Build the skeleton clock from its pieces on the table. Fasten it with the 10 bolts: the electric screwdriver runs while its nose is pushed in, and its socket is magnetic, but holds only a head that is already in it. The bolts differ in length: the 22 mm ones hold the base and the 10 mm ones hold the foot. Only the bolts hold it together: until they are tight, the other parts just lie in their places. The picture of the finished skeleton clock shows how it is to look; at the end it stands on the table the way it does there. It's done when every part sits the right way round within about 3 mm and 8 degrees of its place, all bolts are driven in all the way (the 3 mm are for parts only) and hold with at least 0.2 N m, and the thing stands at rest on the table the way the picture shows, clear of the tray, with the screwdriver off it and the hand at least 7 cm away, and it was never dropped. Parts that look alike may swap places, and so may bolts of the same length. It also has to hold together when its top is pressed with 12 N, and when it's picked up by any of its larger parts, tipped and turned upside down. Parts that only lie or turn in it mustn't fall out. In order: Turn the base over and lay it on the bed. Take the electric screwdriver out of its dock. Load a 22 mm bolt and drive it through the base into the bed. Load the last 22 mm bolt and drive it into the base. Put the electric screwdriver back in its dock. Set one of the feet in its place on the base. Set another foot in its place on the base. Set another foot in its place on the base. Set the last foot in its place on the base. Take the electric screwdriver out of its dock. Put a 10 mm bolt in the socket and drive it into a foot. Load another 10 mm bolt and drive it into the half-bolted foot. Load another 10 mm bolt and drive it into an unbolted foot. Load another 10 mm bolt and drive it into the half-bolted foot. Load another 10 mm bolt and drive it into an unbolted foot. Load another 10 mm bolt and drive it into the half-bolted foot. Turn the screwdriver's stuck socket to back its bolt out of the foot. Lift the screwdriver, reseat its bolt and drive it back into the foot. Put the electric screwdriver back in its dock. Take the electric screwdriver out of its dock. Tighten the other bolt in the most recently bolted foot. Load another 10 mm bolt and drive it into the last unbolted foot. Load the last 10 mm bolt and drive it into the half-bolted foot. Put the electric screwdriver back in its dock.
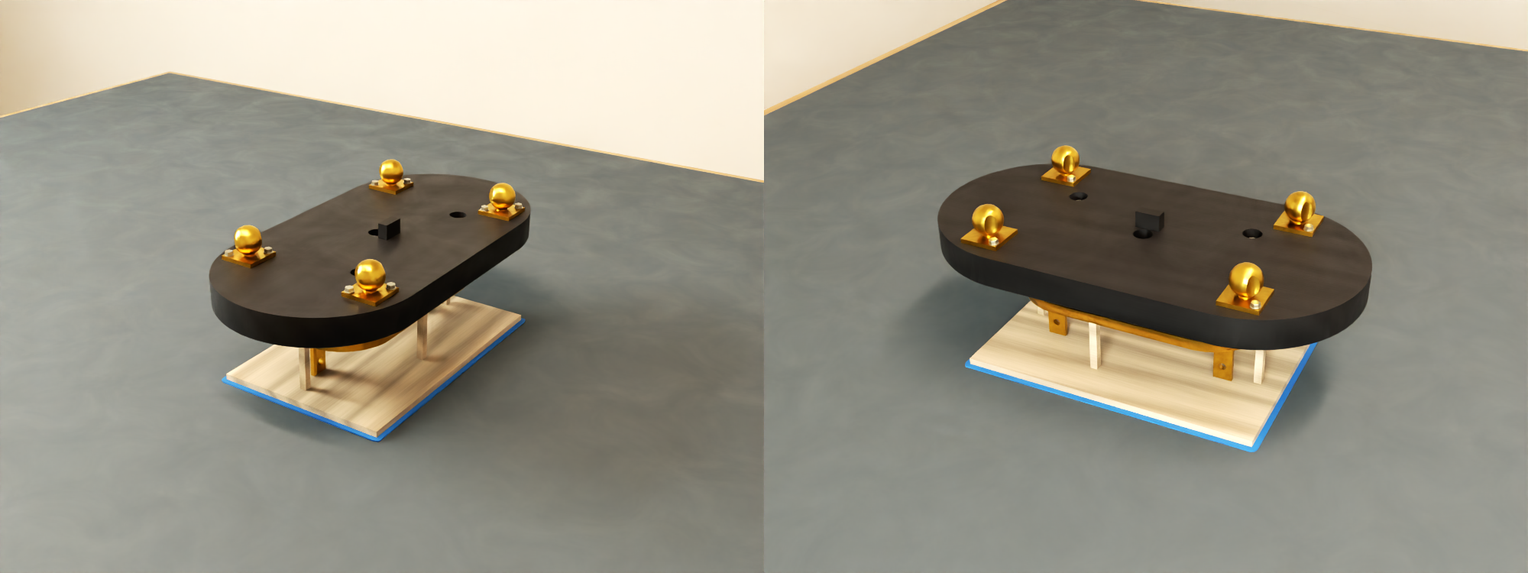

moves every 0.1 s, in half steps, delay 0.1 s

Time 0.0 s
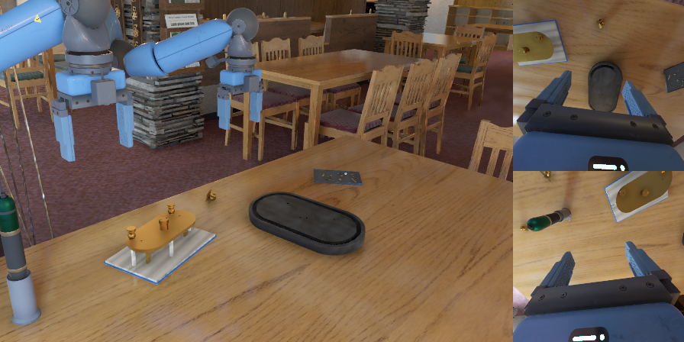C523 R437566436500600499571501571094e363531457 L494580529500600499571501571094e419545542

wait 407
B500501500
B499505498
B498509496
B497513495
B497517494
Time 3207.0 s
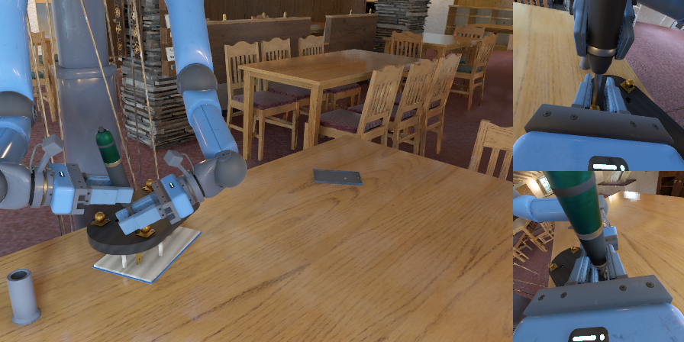C523 R444589448585523548546513412030e372568496 L439607449414536465460494592025e466558541

hold
hold
hold
hold
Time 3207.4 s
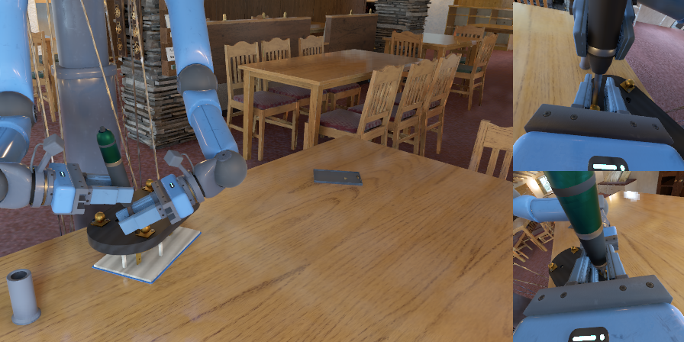C523 R445589448584524548546512412030e372568496 L439607449414536465460494592025e466558541

hold
hold
hold
hold
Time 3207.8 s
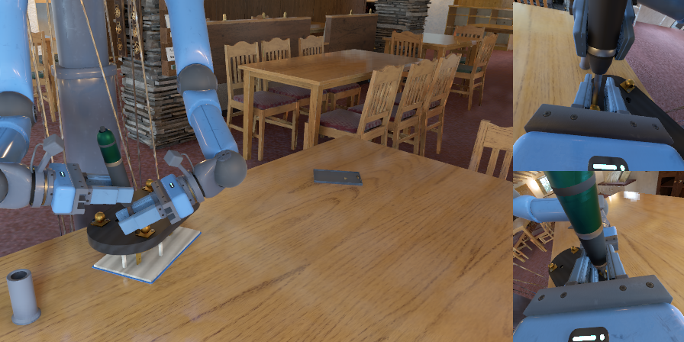C523 R445589448585523548546512412030e372568496 L439607449414536465460494592025e466558541

hold
hold
hold
hold
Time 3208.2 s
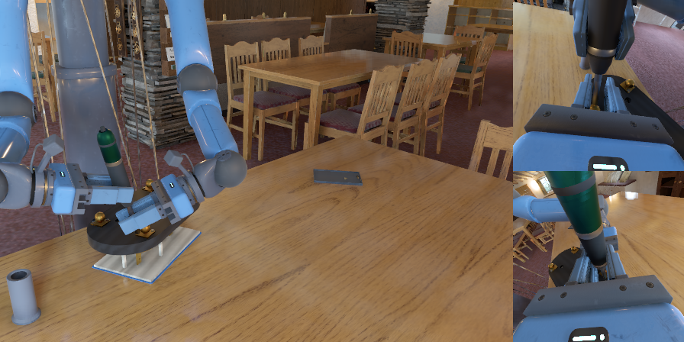C523 R445589448585523548546512412030e372568496 L439607449414536465460494592025e466558541

hold
hold
hold
hold
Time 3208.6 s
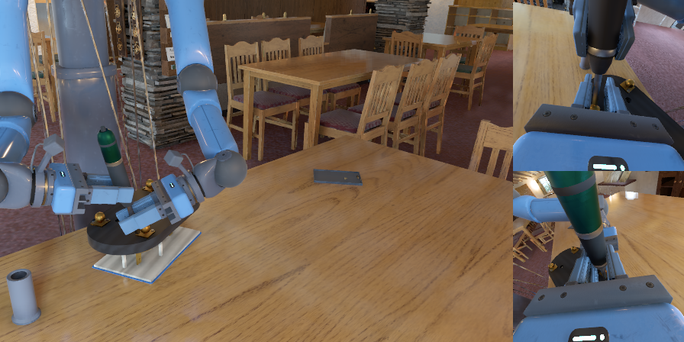C523 R445589448585523548546512412030e372568496 L439607449414536465460494592025e466558541

hold
hold
hold
hold
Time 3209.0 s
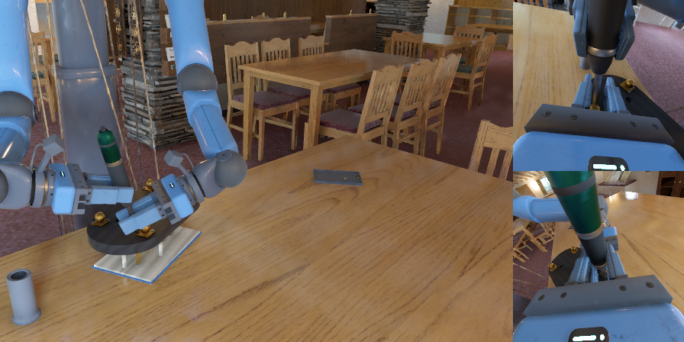C523 R445589448585523548546512412029e372568496 L439607449414536465460494592025e466558541

hold
hold
hold
hold
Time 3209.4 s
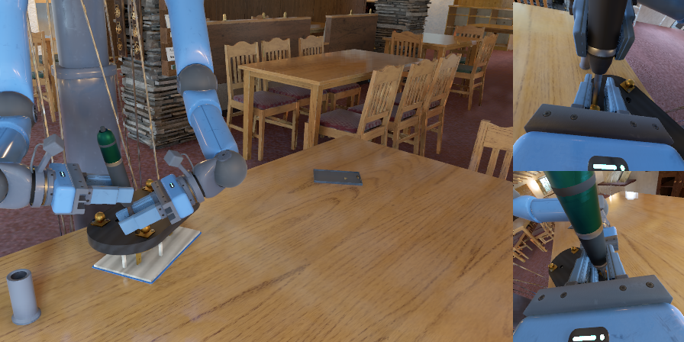C523 R445589448585523548546512412029e372568496 L439607449414536465460494592025e466558541

hold
hold
hold
hold
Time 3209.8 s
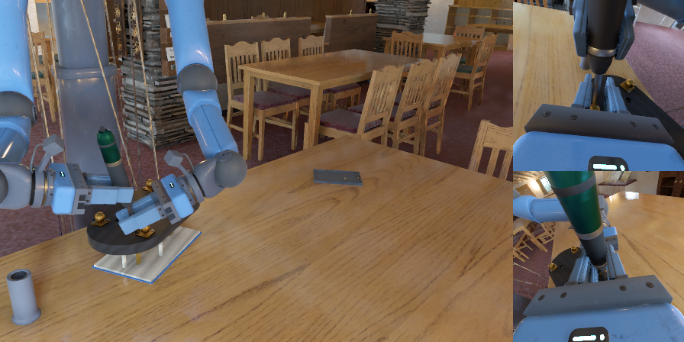C523 R445589448585523548546512412029e372568496 L439607449414536465460494592025e466558541

hold
hold
hold
L502496502500500500504
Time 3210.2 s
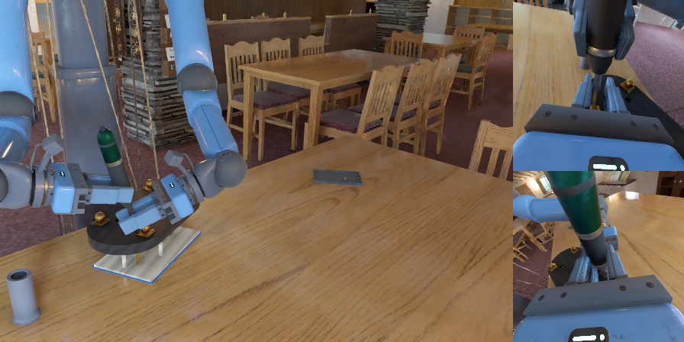C523 R445589448585524548546512412029e372568496 L439607449414536465460494592025e466558541

L509494505
L515492506500500500503
R498500502 L517490505
L517490505500500500505
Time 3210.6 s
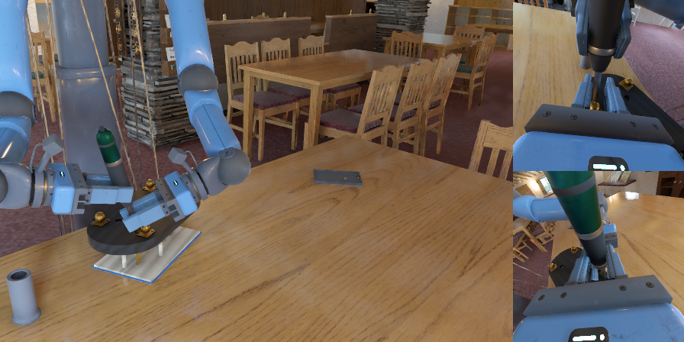C523 R444589448585523548546512412029e372568496 L441606450414536465460494592025e467559542

L517490507
L520488509500500500512
L526486510
L530486512500500500507
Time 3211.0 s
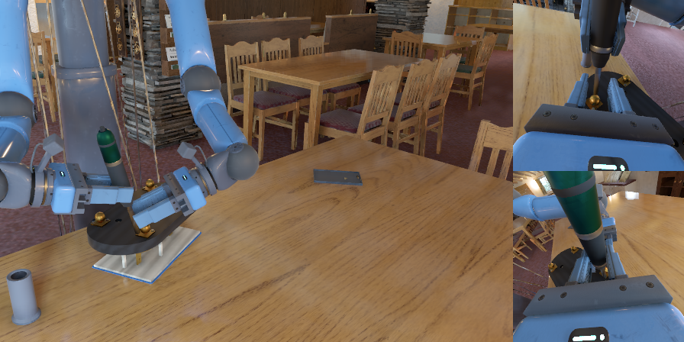C523 R444589448585523548546512412030e372568496 L446603451414536465460494591037e468560543

L528488512
L528488512500500500506
L526488512
L520492509
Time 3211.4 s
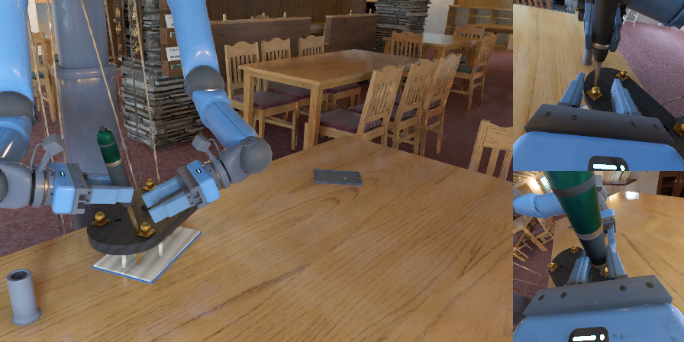C523 R445589448585524548546512412029e372568496 L452601454414536465460494591050e470560545

hold
hold
hold
R498500500 L500498500
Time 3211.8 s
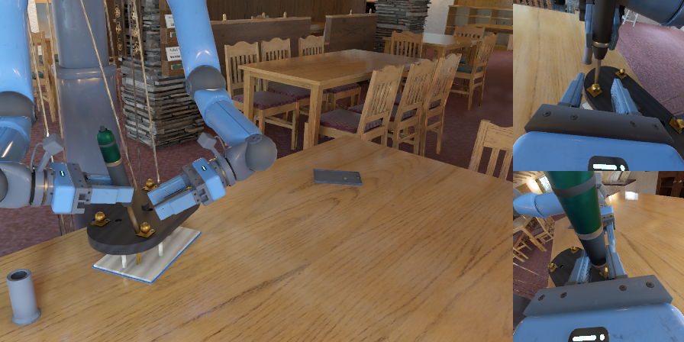C523 R445589448585524548546512412029e372568496 L454600455414536465460494591050e471560545

hold
hold
hold
hold
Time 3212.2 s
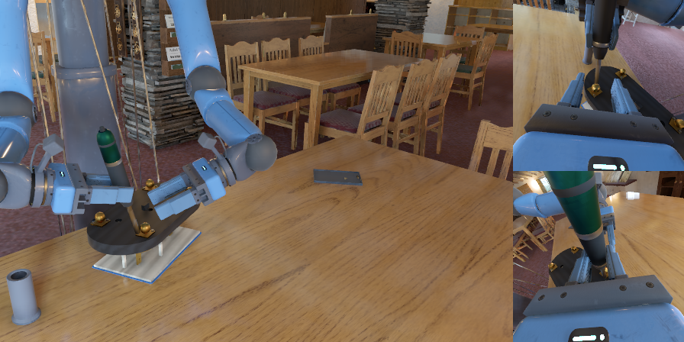C523 R445589448585524548546512412029e372568496 L454600455414536465460494591050e471560545

hold
hold
hold
hold
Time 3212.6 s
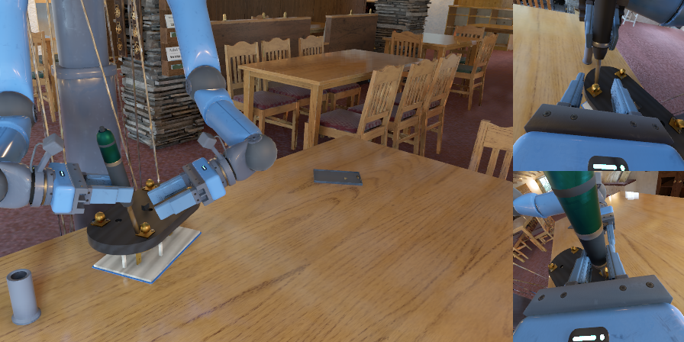C523 R444589448585523548546512412030e372568496 L454600455414536465460494591050e471560545

hold
hold
hold
hold
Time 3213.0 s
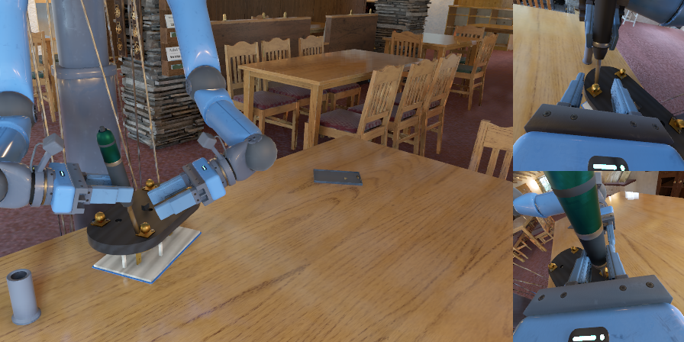C523 R444589448585524548546512412029e372568496 L454600455414536465460494591050e471560545

hold
hold
hold
hold
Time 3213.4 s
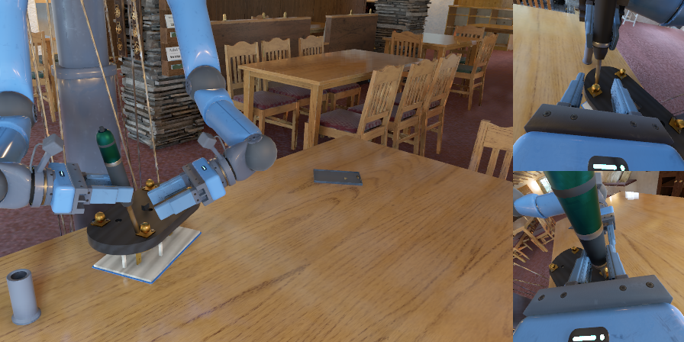C523 R444589448585523548546513412029e372568496 L454600455414536465460494591050e471560545

hold
hold
hold
hold
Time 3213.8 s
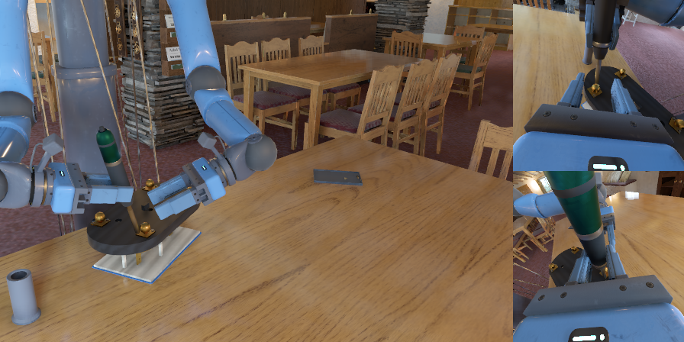C523 R444589448585523548546513412030e372568496 L454600455414536465460494591050e471560545

hold
hold
hold
hold
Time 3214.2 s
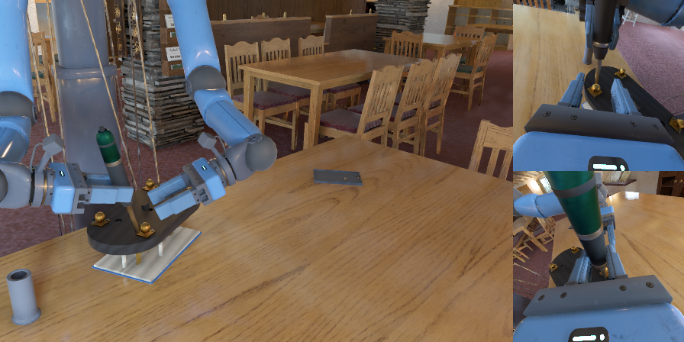C523 R444589448585523548546513412030e372568496 L454600455414536465460494591050e471560545

hold
hold
hold
hold
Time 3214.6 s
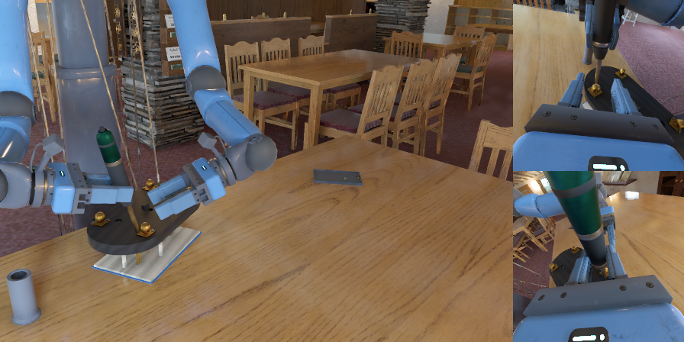C523 R444589448584523548547513412029e372568496 L454600455414536465460494591050e471560545

hold
hold
hold
hold
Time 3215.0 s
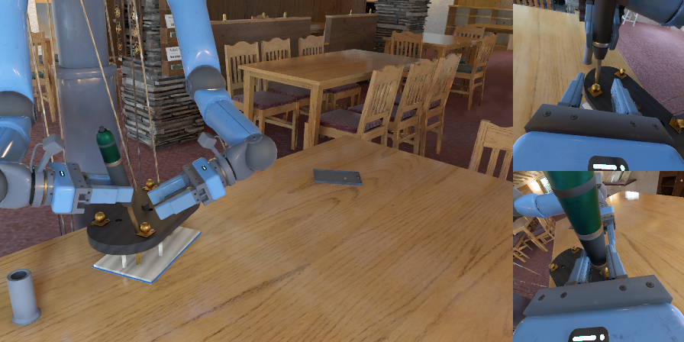C523 R444589448584523548547513413029e372568496 L454600455414536465460494591050e471560545

hold
hold
hold
hold
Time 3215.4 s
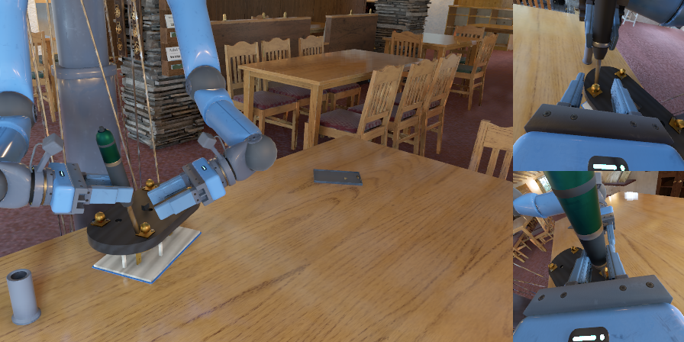C523 R444589448585523548546512412030e372568496 L454600455414536465460494591050e471560545

hold
hold
hold
hold
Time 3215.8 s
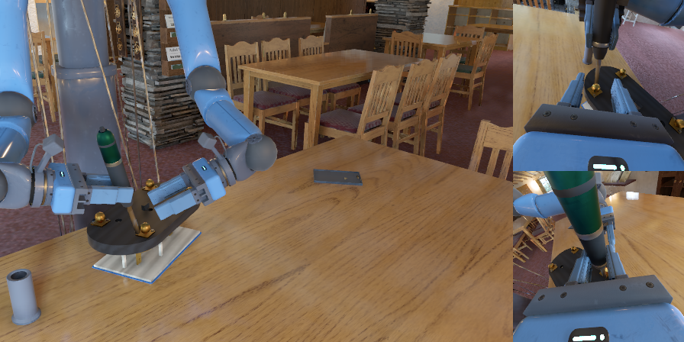C523 R444589448585523548546512412030e372568496 L454600455414536465460494591050e471560545

hold
hold
hold
hold
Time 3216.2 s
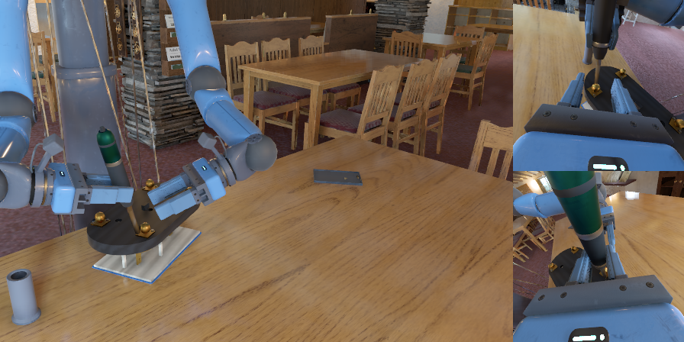C523 R444589448585523548546513412029e372568496 L454600455414536465460494591050e471560545

hold
hold
hold
hold
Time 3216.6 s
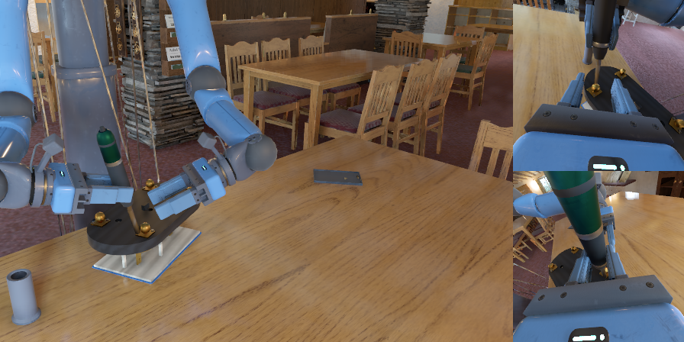C523 R444589448585523548546512412029e372568496 L454600455414536465460494591050e471560545

R498500502
hold
hold
hold
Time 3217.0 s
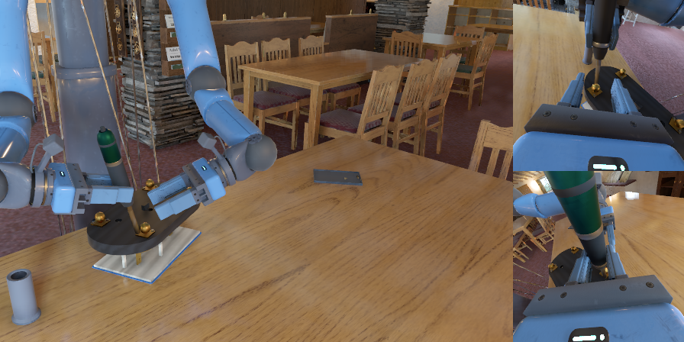C523 R445589448585523548546512412029e372568496 L454600455414536465460494591050e471560545

hold
hold
R498502500
R498500500
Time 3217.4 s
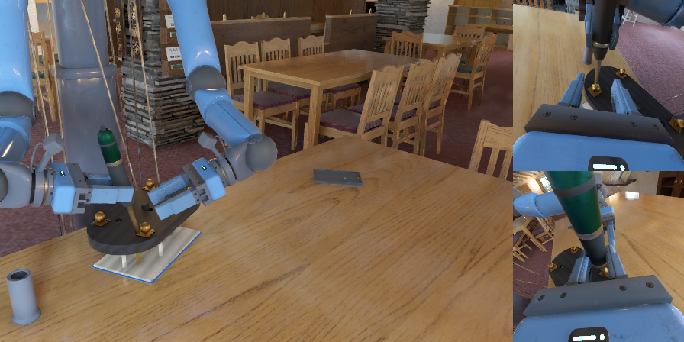C523 R445589448585523548547512412029e372568496 L454600455414536465460494591050e471560545

R498500502
R501500504499500504500
R501498504497500505500
R503498504497498505500
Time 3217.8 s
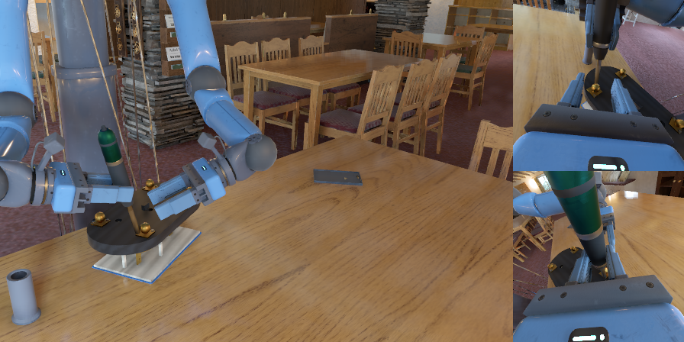C523 R445589448585525547546511412029e372568497 L454600455414536465460494591050e471560545

R503500504497498505500
R501500504
R500498502498500502500
R501498504497500505500
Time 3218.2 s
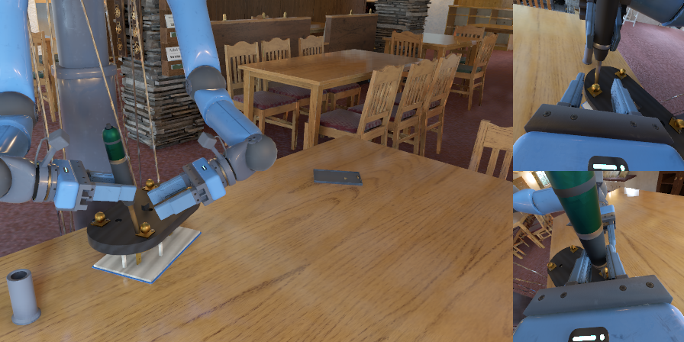C523 R445588449584527547546510412030e372568497 L454600455414536465460494591050e471560545

hold
R498498502497502505500
hold
hold
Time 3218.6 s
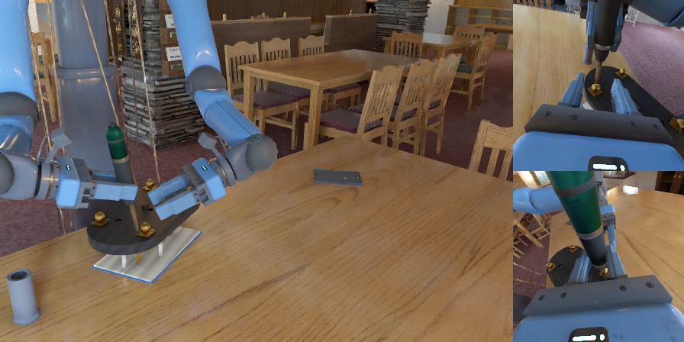C523 R446588449584529546545510411029e372569498 L454600455414536465460494591050e471560545

R496500499500498502500
hold
hold
hold
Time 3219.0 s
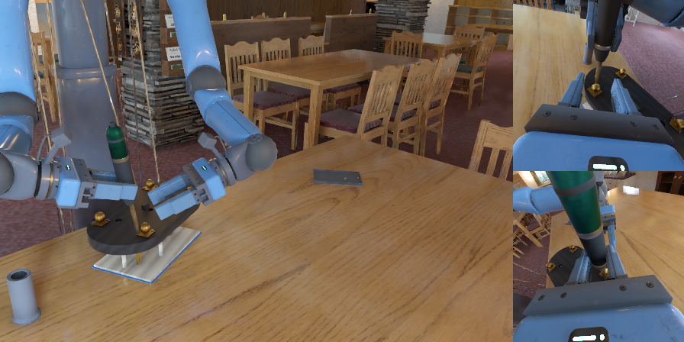C523 R446588449584529547546510412029e372569498 L454600455414536465460494591050e471560545

R496500501
hold
hold
hold
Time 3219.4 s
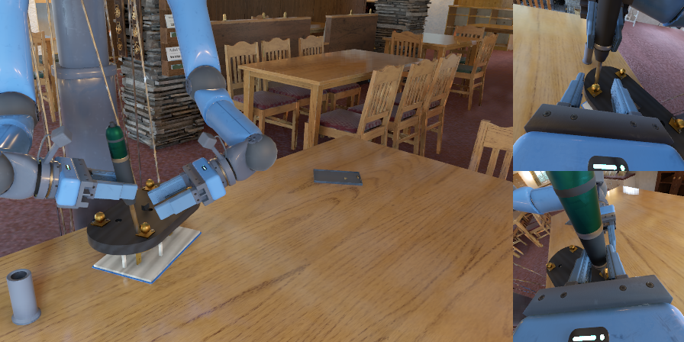C523 R446588449584529547546509412029e372569498 L454600455414536465460494591050e471560545

hold
hold
hold
hold
